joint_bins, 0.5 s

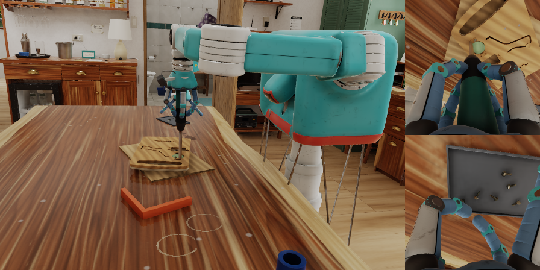R joints 38 89 -55 100 -92 69 -63, 387 -512 795, 0 0 -100, -10 -100 0, 7, tips 0 -10 111, 96 0 109, 0 10 111, -92 0 112. L joints 89 31 -70 97 -88 90 85, 422 29 940, 0 -5 -100, 100 3 0, 21, tips 0 17 122, 17 0 122, 0 -17 122, -18 0 122. Torso joints 394. Base. Camera 477 953 1166, -12 -95 -30, -99 12 5

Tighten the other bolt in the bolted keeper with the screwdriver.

128 128 128 128 128 127 128 15 128 128 128 128 128 128 128 128 128 128 128 128 130 129 129 129 130 130 138 11 128 128 128 128 128 127 128 128 128 128 128 128 129 128 128 128
